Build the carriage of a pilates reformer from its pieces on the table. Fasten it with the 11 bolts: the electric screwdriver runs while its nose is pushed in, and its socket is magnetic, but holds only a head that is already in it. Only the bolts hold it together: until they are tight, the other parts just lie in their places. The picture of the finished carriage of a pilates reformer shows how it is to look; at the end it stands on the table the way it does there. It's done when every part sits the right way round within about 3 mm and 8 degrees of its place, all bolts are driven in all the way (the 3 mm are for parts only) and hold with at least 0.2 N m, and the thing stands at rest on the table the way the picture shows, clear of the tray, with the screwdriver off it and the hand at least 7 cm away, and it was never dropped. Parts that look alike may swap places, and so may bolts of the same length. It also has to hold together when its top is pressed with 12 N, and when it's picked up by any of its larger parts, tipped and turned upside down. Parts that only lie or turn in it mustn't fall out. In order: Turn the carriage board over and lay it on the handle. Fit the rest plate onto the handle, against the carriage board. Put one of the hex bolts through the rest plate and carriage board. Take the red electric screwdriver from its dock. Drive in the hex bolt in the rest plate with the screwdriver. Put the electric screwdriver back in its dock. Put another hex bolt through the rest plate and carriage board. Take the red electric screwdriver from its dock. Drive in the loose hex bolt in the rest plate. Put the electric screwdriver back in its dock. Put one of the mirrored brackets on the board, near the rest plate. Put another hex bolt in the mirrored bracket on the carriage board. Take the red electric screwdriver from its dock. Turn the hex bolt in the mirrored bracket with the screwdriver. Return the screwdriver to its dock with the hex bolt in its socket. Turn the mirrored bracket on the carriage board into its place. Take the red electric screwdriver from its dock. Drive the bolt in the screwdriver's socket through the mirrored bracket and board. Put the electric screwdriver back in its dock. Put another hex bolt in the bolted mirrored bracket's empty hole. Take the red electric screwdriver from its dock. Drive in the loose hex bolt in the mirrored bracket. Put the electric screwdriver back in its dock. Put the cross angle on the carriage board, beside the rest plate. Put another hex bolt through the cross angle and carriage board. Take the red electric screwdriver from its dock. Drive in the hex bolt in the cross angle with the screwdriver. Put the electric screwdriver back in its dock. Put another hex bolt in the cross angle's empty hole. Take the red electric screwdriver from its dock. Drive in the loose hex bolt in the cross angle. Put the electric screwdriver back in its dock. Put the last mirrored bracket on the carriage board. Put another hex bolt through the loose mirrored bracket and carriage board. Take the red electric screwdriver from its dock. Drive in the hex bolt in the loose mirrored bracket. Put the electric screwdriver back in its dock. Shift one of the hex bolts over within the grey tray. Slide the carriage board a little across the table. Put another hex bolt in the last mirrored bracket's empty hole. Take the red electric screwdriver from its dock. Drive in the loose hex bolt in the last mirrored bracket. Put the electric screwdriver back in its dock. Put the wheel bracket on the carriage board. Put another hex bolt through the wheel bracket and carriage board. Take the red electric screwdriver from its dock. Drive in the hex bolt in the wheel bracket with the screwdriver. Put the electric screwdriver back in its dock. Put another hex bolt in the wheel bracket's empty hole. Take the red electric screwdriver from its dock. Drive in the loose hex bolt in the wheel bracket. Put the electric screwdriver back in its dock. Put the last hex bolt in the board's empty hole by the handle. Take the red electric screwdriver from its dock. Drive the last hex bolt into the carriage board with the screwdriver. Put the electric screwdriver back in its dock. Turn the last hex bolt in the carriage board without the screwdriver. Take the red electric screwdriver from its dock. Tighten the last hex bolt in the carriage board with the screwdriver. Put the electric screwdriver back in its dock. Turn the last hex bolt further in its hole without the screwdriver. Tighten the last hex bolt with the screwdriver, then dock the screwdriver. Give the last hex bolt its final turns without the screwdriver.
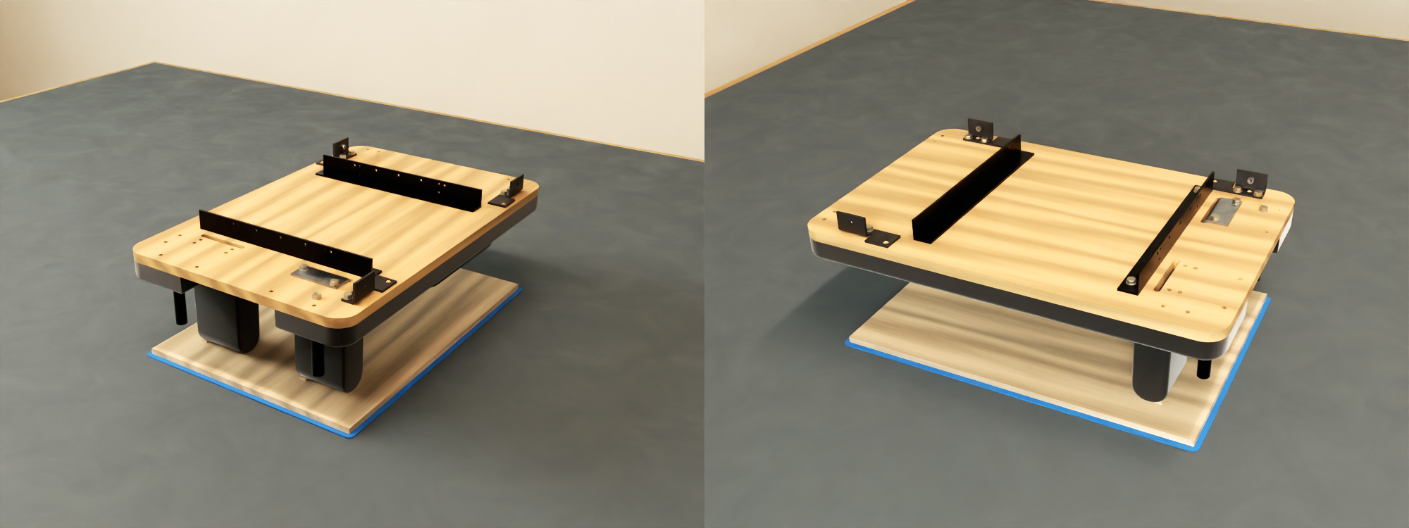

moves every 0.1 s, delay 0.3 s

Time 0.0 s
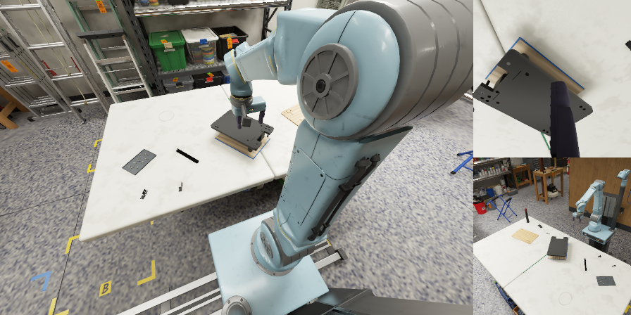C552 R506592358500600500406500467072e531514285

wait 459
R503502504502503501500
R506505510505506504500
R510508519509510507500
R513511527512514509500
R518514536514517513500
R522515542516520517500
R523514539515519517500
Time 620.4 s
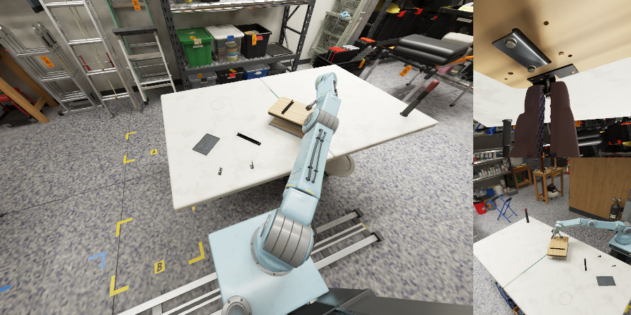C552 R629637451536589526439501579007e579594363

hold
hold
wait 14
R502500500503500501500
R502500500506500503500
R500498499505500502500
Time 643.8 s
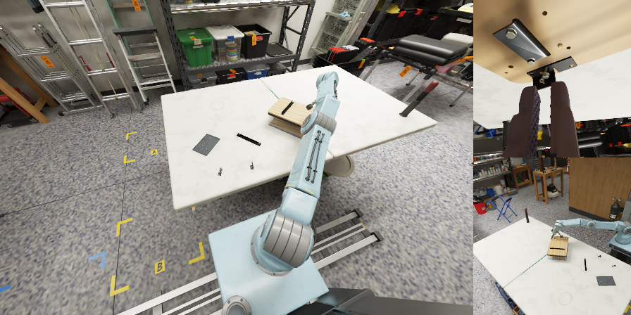C552 R630637451534590527439499579011e579597364

R492477487500506509500
R488472478500510516500
R481472472500515522500
R476471466498519527500
R473469461496520528500
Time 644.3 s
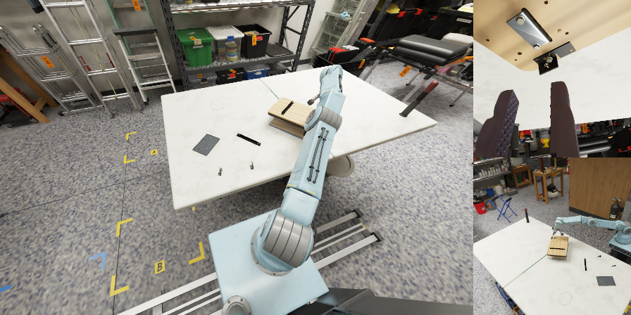C552 R627628448527593525445494583037e580591362

R473468460494520528500
R472465458492521529500e514467470
R474468462490519527500
R476471466489517524500
R480476473490514520500
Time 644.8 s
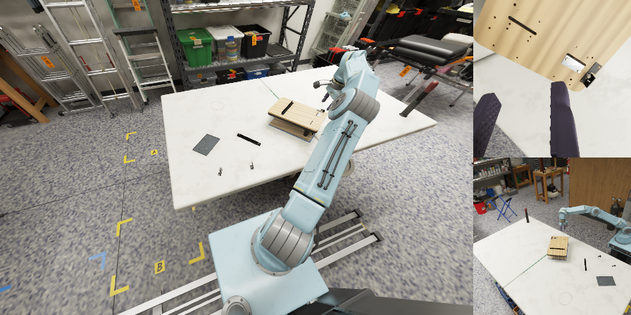C552 R614612428487598517485481597046e586567347

R485482480492511515500
R490489487494507510500
R495495494
R499500498499500502500
hold
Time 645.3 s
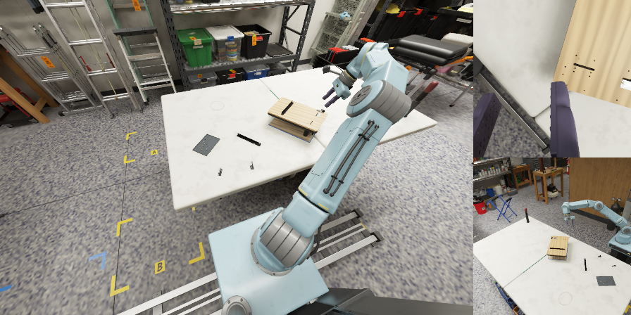C552 R603599414456589510517497598046e590556336

hold
hold
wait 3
B500497500
B500491500
B500485500
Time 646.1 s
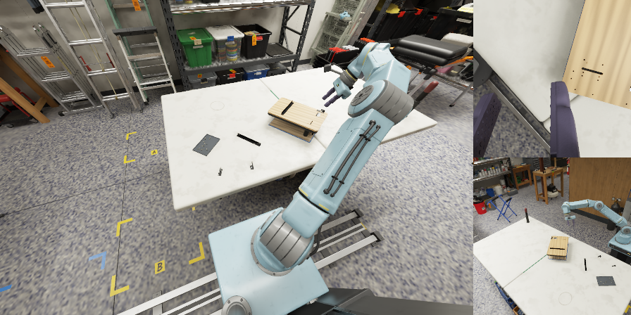C552 R602598412453588509518500598046e590556335

B500480501
B500475501
B500470501
B500466500
B500461500
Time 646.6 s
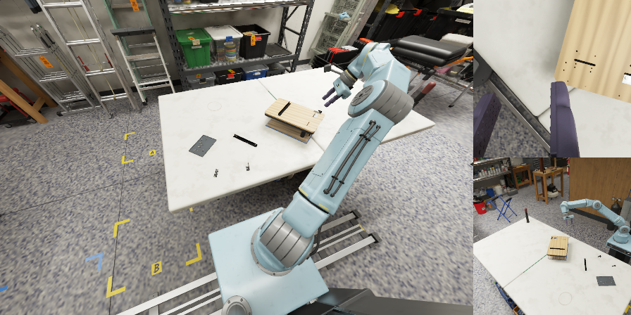C552 R602598412454588509518500598046e589556334

B500456501
B500452501
B500449501
B500446501
B500442502
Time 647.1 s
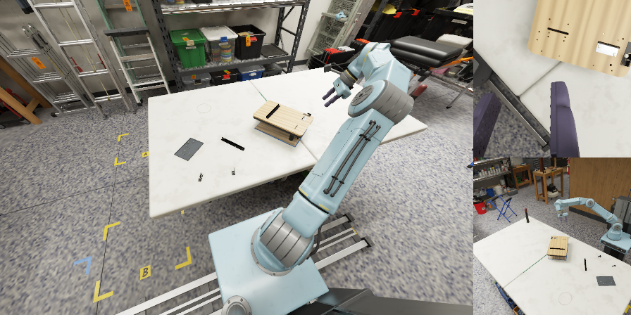C552 R602598412453588509518500598046e588556334

B500440502
B499436501
B499433501
R501500500 B500432501
B500430502
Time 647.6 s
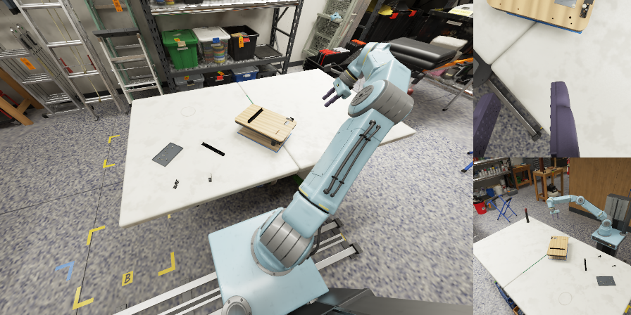C552 R602598412454588509518500598046e587556334

B499430502
B499430501
B499430501
B499428502
B499429502
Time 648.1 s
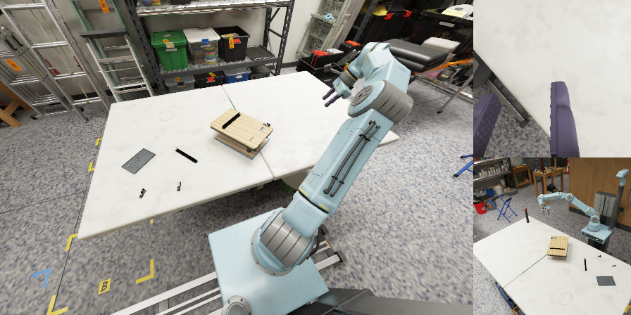C552 R602598413453588509518500598046e587556334

B499431501
B499431501
B499434501
B499437501
B499439501
